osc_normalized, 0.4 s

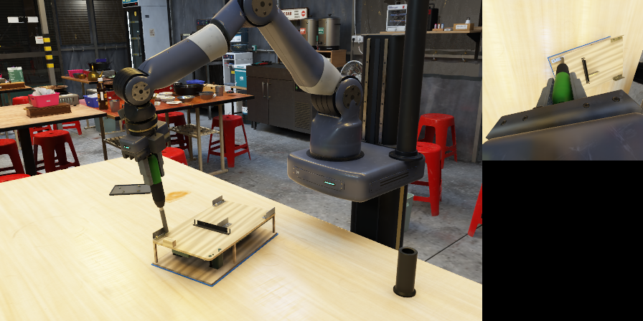R 586 -95 1002, -20 -16 -97, -92 -32 24, 30. Base. Camera 1016 822 1332, -57 -77 -29, -79 61 -3

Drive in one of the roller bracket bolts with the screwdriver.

[0.006, 0.003, 0.003, 0.129, 0.102, 0.571, 1.00, 0.000, 0.000, 0.000]
